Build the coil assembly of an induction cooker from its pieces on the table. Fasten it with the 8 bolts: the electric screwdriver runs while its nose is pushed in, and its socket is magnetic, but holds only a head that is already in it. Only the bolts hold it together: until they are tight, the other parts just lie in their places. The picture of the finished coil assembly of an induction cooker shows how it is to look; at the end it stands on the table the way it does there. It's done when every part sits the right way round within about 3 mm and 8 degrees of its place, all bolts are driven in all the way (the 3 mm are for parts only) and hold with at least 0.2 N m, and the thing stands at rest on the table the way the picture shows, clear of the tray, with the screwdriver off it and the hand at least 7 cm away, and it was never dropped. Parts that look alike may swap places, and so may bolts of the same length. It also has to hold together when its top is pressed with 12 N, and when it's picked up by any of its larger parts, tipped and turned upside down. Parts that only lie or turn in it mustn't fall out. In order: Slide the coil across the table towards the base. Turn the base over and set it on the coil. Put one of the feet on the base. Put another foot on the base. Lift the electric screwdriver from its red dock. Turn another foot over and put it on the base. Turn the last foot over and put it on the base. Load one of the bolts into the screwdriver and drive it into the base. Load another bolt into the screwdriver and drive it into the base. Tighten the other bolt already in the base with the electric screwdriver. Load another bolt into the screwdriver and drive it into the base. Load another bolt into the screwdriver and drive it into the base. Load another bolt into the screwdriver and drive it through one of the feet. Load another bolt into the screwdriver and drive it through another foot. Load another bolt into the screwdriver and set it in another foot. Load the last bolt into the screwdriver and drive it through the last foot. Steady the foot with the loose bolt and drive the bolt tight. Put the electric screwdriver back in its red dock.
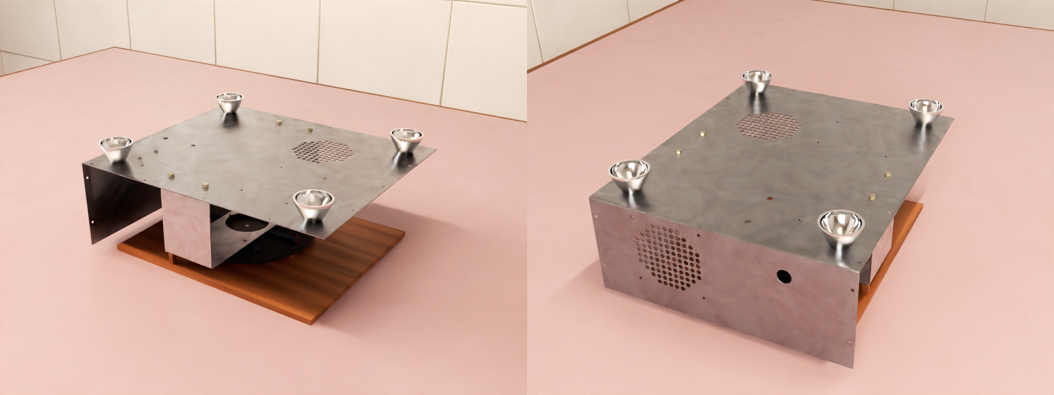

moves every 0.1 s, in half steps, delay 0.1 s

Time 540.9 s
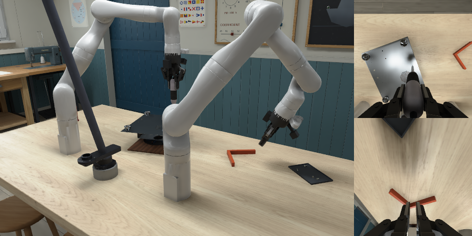C518 R593625534467590527434498425012e566499490 L494575594500600500580500439031e417489605

R558514460469552498500e498500524
R558514460470554497500
R556514462475554496500
R559514459476556495500
R559514462476556495500
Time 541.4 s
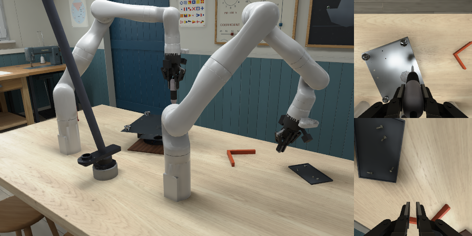C518 R607628524479596518408487464012e566500497 L494575594500600500580500439031e417489605

R559512462478556494500
R558512460479556491500
R558516460482556489500
R557516463485554489500
R552522462486550491500
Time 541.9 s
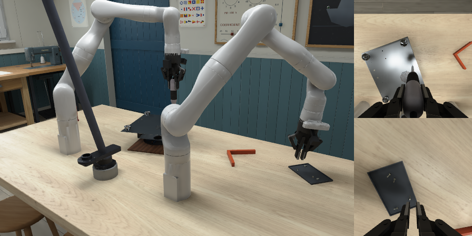C518 R622632514493599507402492518012e568503505 L494575594500600500580500439031e417489605

R542524472489542491500
R528528480490528493500
R518526487494516495496
R508522494498508497500
R503516498
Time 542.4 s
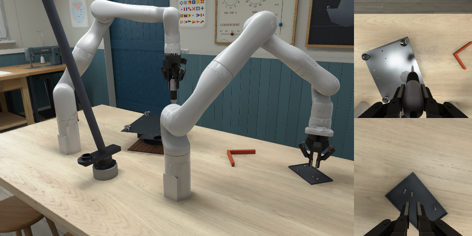C518 R631638508500600500411500546005e571508510 L494575594500600500580500439031e417489605

R500510500500500500500
hold
hold
hold
hold
